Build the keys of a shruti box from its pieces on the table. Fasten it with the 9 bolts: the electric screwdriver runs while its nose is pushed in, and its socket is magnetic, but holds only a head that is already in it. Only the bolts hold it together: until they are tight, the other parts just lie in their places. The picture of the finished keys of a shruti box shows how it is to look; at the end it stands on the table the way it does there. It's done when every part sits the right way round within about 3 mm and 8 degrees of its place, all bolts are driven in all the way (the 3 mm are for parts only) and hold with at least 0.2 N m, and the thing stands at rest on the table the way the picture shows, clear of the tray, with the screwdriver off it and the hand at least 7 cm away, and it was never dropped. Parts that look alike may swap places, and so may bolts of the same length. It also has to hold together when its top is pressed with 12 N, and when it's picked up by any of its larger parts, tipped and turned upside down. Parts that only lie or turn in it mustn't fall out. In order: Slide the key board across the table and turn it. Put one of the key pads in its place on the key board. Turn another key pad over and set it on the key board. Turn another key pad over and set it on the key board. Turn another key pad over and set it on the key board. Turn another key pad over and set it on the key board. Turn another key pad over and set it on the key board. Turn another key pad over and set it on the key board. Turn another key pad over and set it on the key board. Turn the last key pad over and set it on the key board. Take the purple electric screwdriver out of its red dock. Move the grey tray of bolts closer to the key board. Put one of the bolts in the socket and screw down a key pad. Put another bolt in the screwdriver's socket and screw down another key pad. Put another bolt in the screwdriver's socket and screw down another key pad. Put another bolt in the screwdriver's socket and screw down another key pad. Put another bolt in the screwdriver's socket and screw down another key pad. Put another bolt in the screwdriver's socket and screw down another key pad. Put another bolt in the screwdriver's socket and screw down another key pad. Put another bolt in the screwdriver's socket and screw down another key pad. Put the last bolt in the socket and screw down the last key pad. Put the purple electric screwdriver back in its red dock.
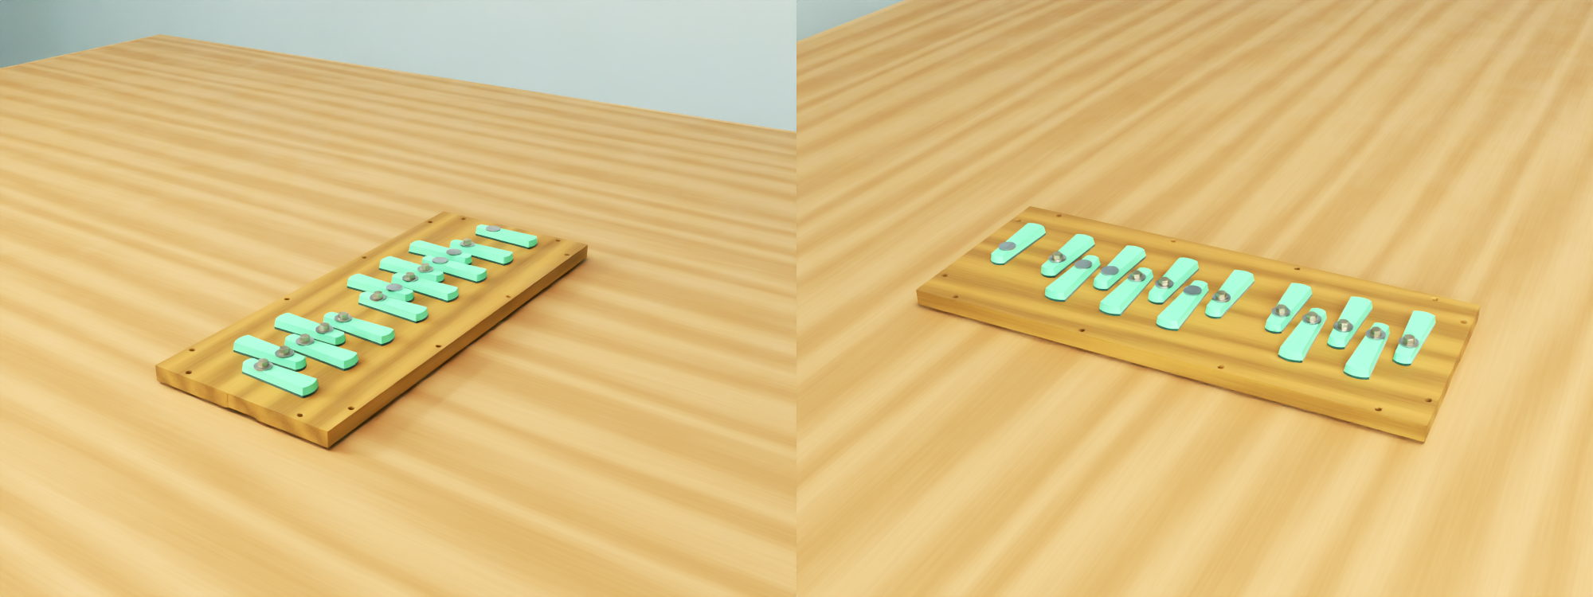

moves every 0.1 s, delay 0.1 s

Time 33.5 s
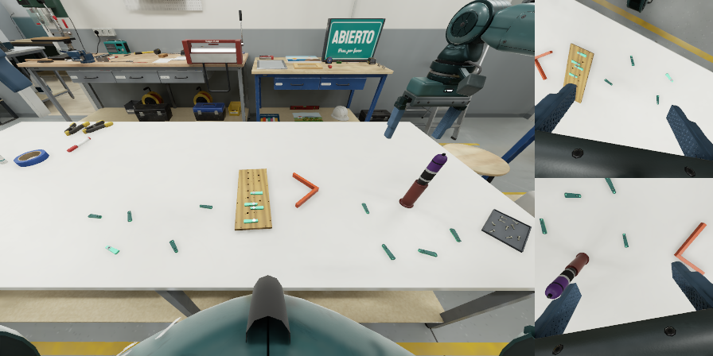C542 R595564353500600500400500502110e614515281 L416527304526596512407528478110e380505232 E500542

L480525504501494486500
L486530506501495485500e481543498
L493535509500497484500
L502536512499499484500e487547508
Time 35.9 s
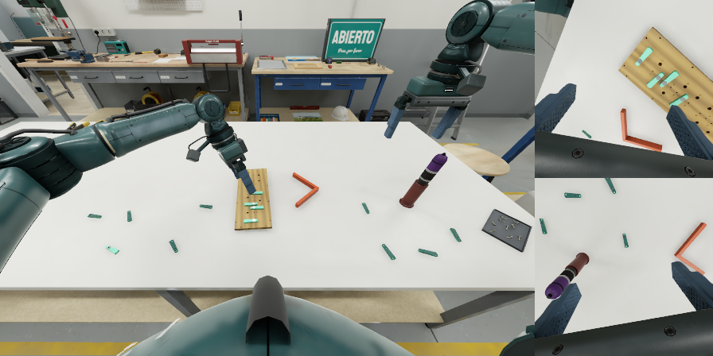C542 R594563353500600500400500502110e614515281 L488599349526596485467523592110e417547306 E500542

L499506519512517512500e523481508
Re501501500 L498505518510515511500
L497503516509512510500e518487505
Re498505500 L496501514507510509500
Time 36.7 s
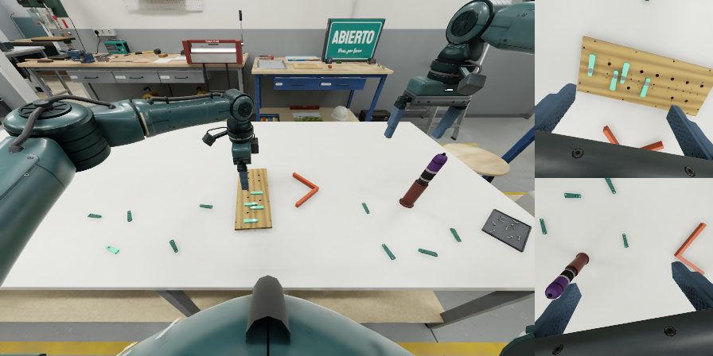C542 R594564353500600500400500502110e614515281 L486601360500600501493499600110e430538310 E500542

L500500500
hold
hold
hold
hold
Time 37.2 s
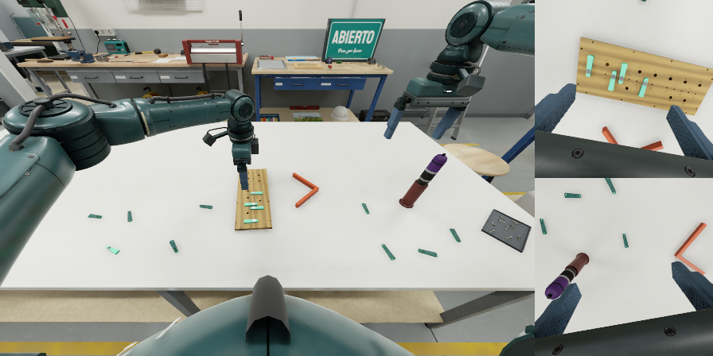C542 R594564353500600500400500502110e614515281 L486601360500600501493499600110e430538310 E500542

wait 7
L500500500500500500460
L500504500500500500460
L500510500500500500460
L501521500500500500460
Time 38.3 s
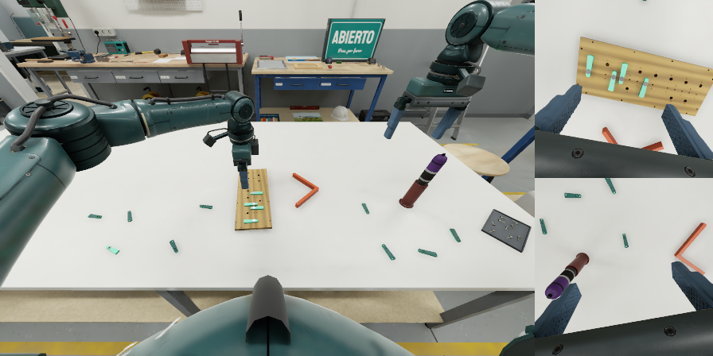C542 R594564353500600500400500502110e614515281 L486603360500600501493499600089e430540310 E500542

L501532500500500500460
L500540500500500500460
L500544500500500500460e506520501
L501540500500500500461
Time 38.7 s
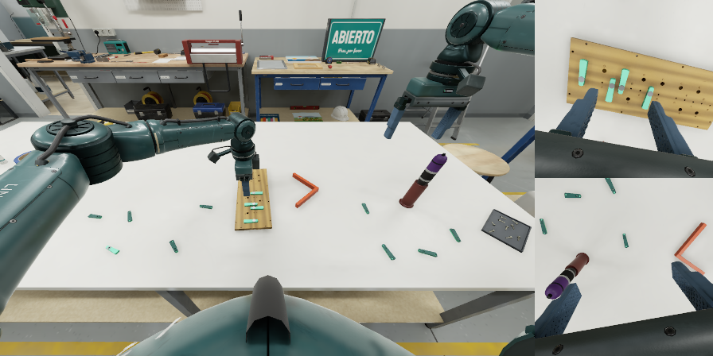C542 R594564353500600500400500502110e614515281 L487620359500600501494500600053e432548310 E500542

L500533501
L499524500
L500515499
L500506500
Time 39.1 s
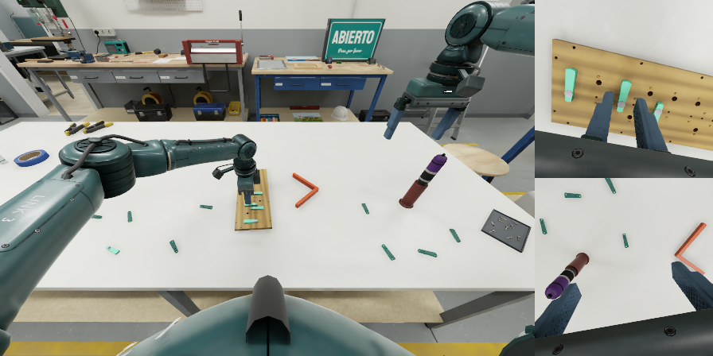C542 R594564353500600500400500502110e614515281 L487632359500600501494500600023e434554310 E500542

hold
L500500500
hold
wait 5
L499502500
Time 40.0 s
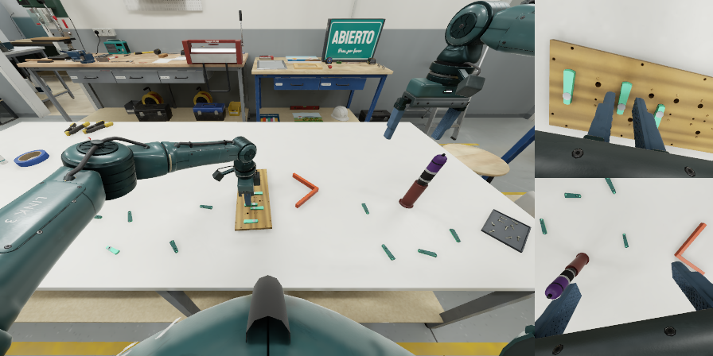C542 R594564353500600500400500502110e614515281 L487632360500600501494499600023e434555310 E500542

L497505500
L496509500
L496510500
L497510500
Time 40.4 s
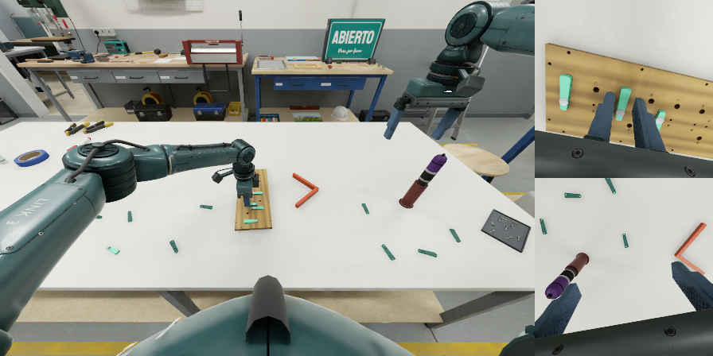C542 R594564353500600500400500502110e614515281 L485636360500600501494499600023e434557310 E500542

L498509501
L499506500
L500503500
L500502500
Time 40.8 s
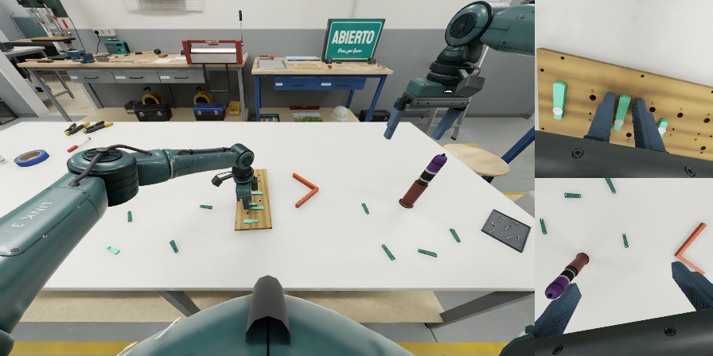C542 R594564353500600500400500502110e614515281 L485638360500600501494499600023e434558309 E500542

hold
hold
L500499500500500500477
hold
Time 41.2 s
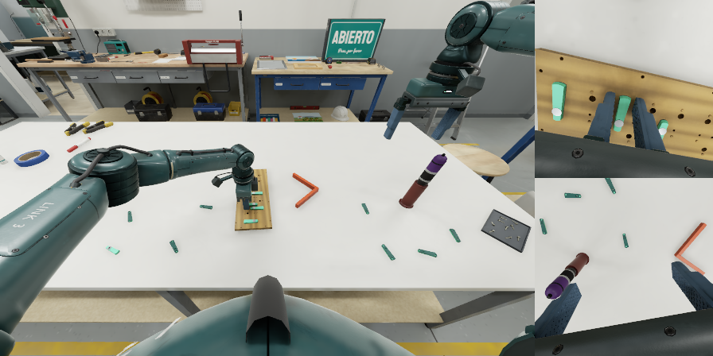C542 R594564353500600500400500502110e614515281 L485638360500600501494499600016e434558309 E500542

hold
hold
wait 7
L501501499
L502501498500499500500
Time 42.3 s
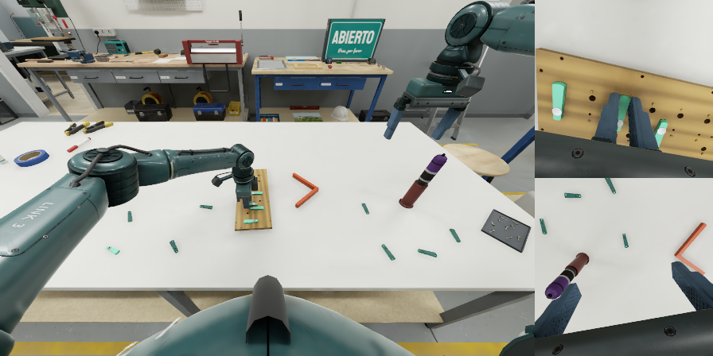C542 R594564353500600500400500502110e614515281 L485638360500600501493499600013e434558309 E500542

L503501497500497500500
L504502495500496500500
L505502493500495500500
L507501491499494499500
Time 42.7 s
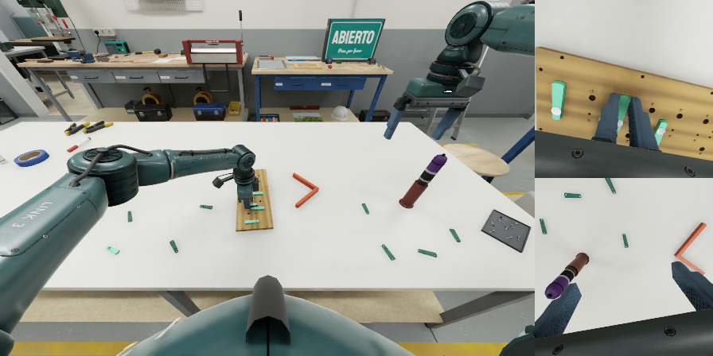C542 R594564353500600500400500502110e614515281 L486638359500600502488498599013e434558309 E500542

L508502490499493500500
L508502489499492500500
L510502488499491499500
L510502487498490499500
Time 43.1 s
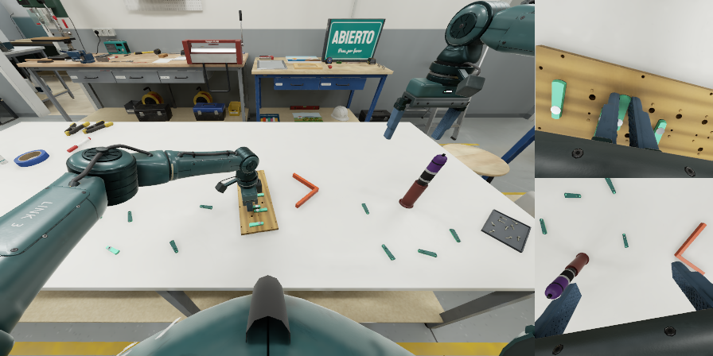C542 R594564353500600500400500502110e614515281 L489638355499600503475497597013e434558309 E500542

L511502486498489499500
L512502485499488499500
L513502485499487499500
L514502486498486499500
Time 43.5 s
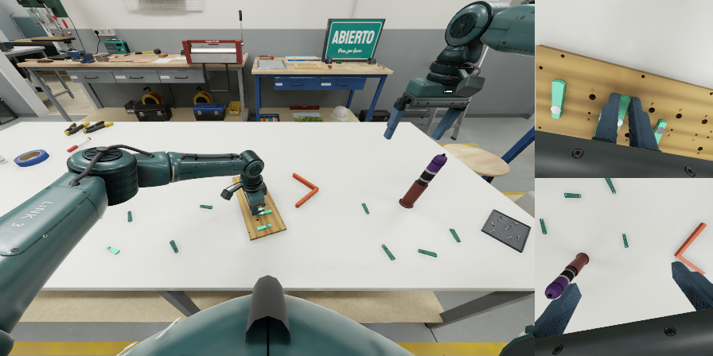C542 R594564353500600500400500502110e614515281 L493638350499600502458498591013e434558310 E500542

L514502485499486499500
L515502485499485499500
L515502485498484499500
L515501485499484499500
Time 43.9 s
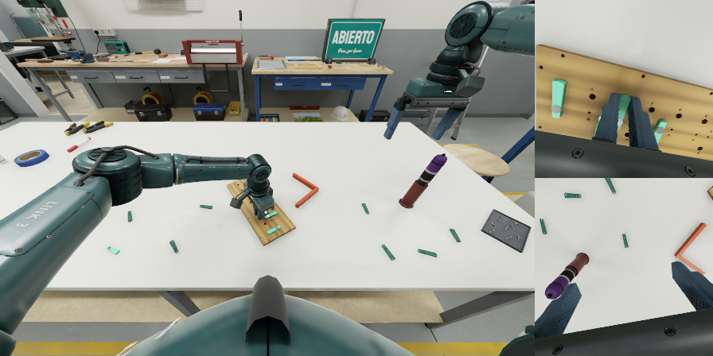C542 R594564353500600500400500502110e614515281 L499638345499600502439498579013e436558310 E500542

L513502487499485499500
L513502488499485499500
L513502488499484499500
L514501488499484499500
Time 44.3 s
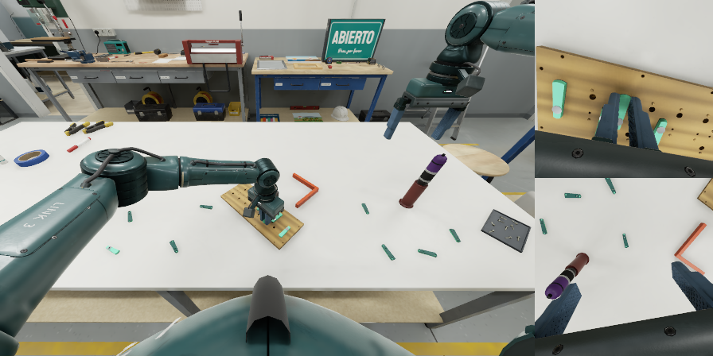C542 R594564353500600500400500502110e614515281 L503638341500600502424499565013e439559310 E500542

L514501489499485500500
L513501490500486500500
L511501491500486500500
L511501491500486499500
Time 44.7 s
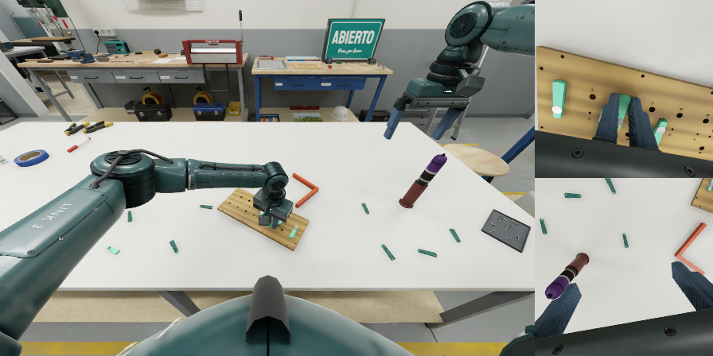C542 R594564353500600500400500502110e614515281 L509638336500600502410499544013e442560310 E500542

L510501492500486499500
L509501493499487500500
L509501494499488500500
L509501494500488499500
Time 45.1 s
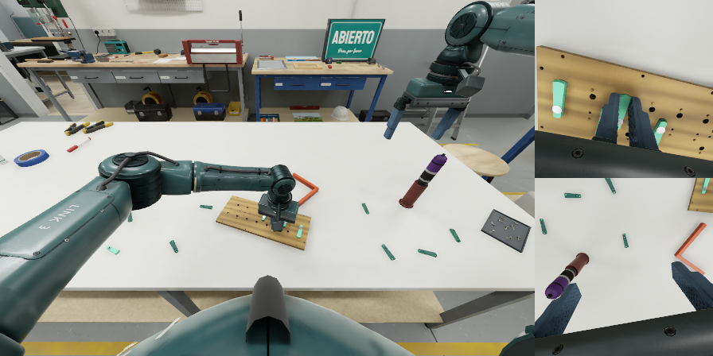C542 R594564353500600500400500502110e614515281 L512638334499600501404499528013e445561310 E500542

L509501494500488499500
L508501495500489499500
L506501496500491499500
L505501496499492499500
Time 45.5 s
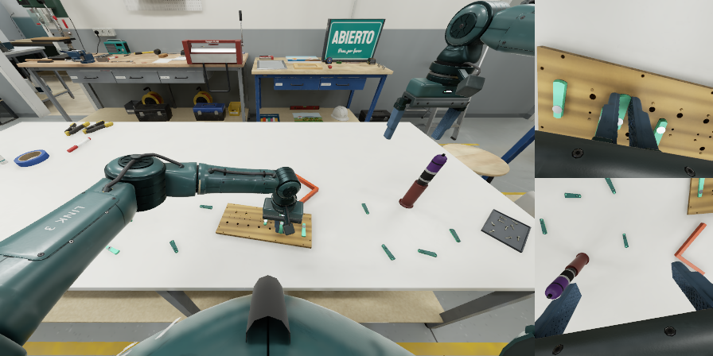C542 R594564353500600500400500502110e614515281 L515638332500600502401500512013e446562310 E500542

L505501496499493500500
L505501496500494500500
L504501496500495500500
L503501497499496499500
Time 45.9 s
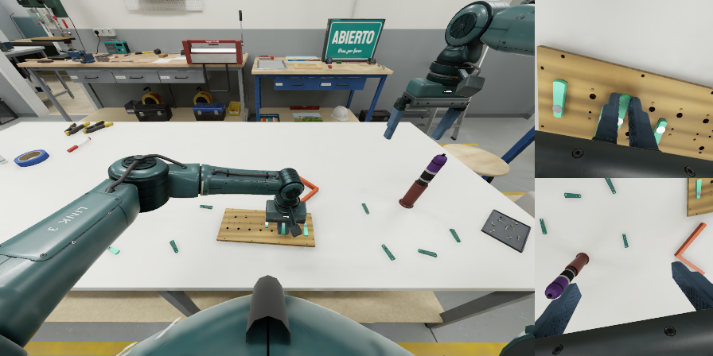C542 R594564353500600500400500502110e614515281 L517638331500600502400500504013e447562310 E500542

L502501498499497499500
hold
hold
hold
L500500500
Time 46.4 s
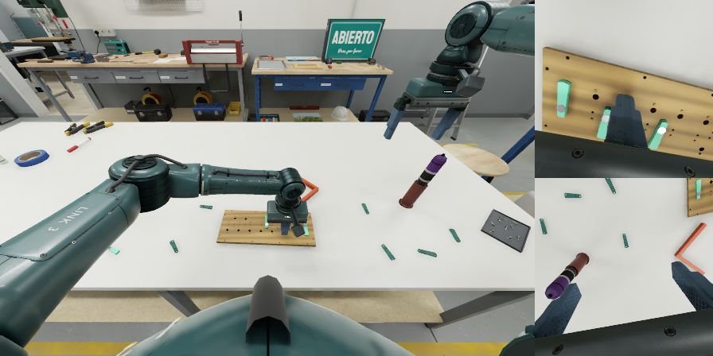C542 R594564353500600500400500502110e614515281 L518637331500600501400500501000e447562310 E500542

hold
hold
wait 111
L500500500500500500519
hold
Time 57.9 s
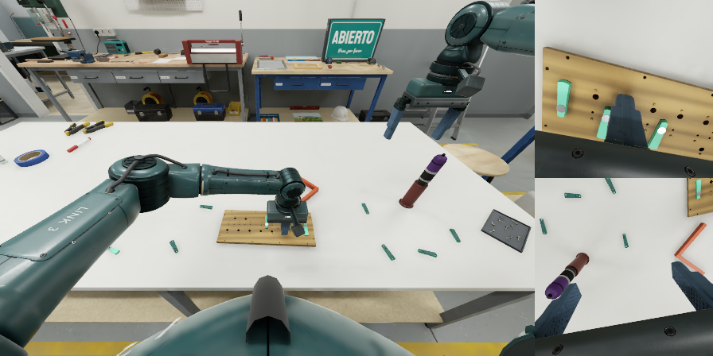C542 R594564353500600500400500502110e614515281 L518637331500600501400500501000e447562310 E500542

hold
hold
hold
hold
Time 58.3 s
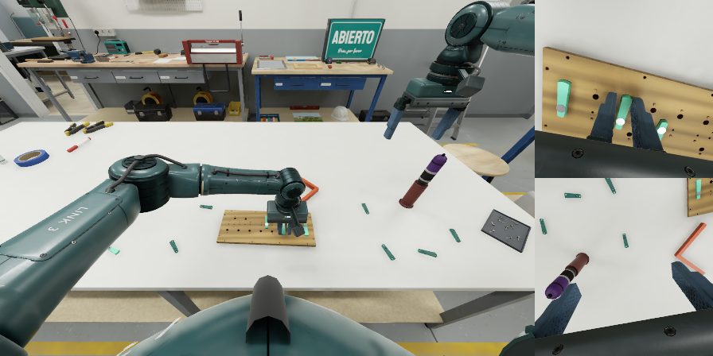C542 R594564353500600500400500502110e614515281 L518637331500600501400500501019e447562310 E500542

L500499500
L500495501
L499489501
L497483500500501500500
L490480499500504500513
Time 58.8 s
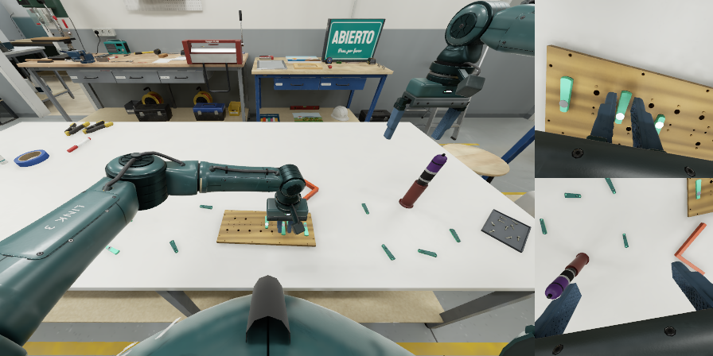C542 R594564353500600500400500502110e614515281 L517632331501600501400501502019e446560310 E500542

L478484497500510500500
L467490497500515500500
L458495496500519500500e460490496
L453499495500522500500
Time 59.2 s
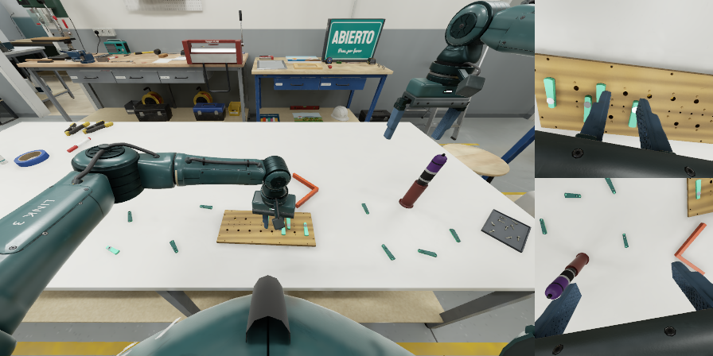C542 R594564353500600500400500502110e614515281 L503627329501600502403500523032e432556309 E500542

L450501494500523500500
L450502494500522501500
L450501494500522501500
L450501494499522500500e458491480
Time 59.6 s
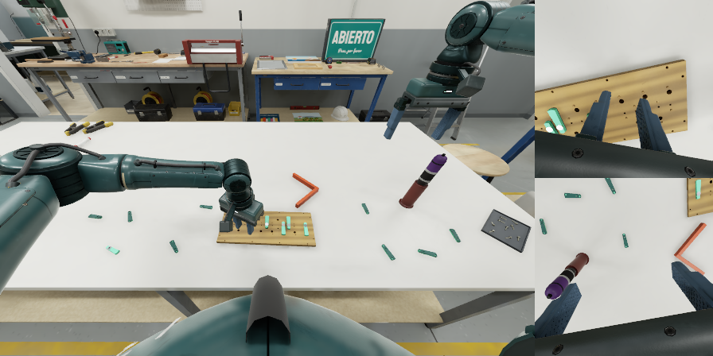C542 R594564353500600500400500502110e614515281 L481628327501600502416499555032e412553303 E500542

L450501494499522500500
L450500494500522501500
L449500494500523501500
L449501493500523500500e466493468
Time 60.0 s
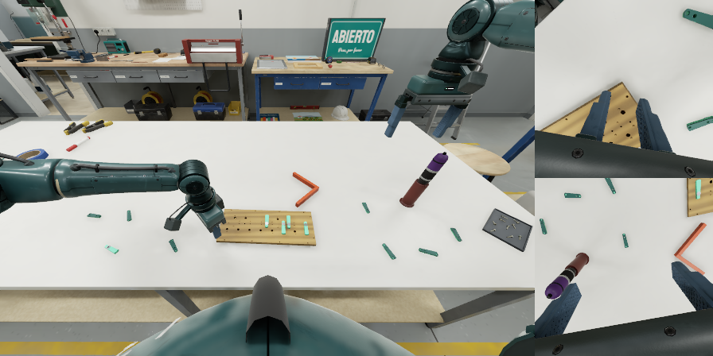C542 R594563353500600500400500502110e614514281 L459627324501600502440499580032e394549291 E500542

L449500492500522500500
L449500492500522501500
L448501494500523501500
L448499496500523500500
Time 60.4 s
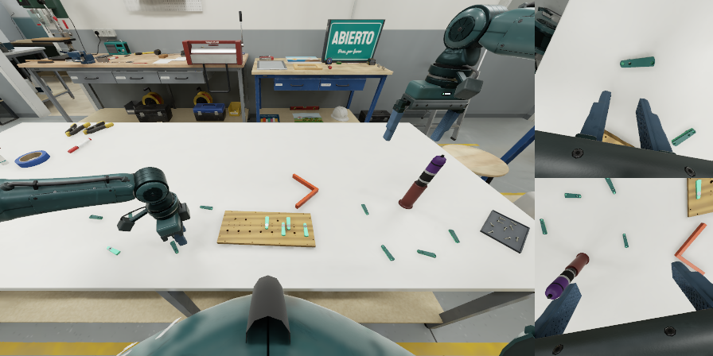C542 R595565353500600500400500502110e614515281 L436629321500600502471498596032e380549275 E500542

L449500495500523500500
L450500494500522501500
L450499493500522501500
L450499493500523500500
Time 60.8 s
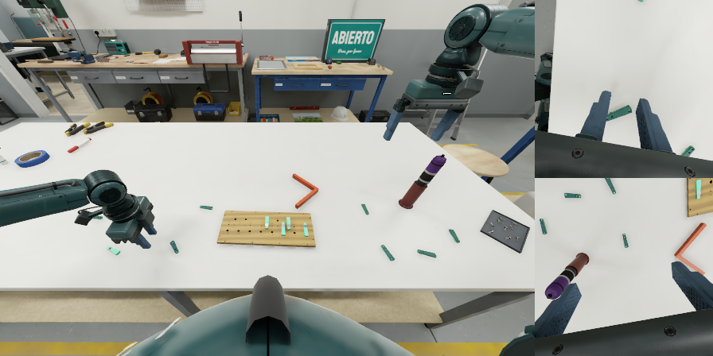C542 R594565353500600500400500502110e614515281 L413629318500600501504499600032e373548259 E500542

L450501494500523500500
L454504495500521501500
L463508496500516501500
L475510497500511501500
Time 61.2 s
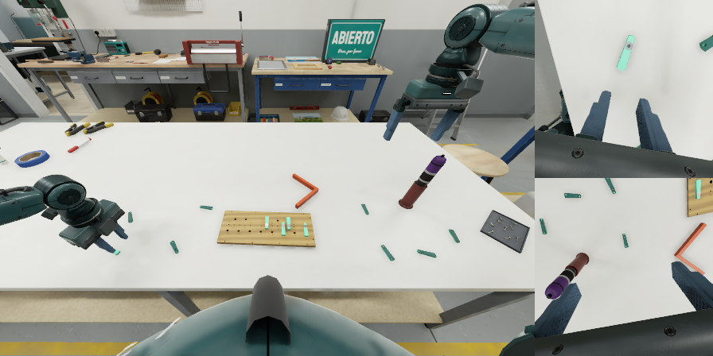C542 R594565353500600500400500502110e614515281 L392631316500600501536499593032e370548249 E500542

L488510498500506500500
L497508499
hold
hold
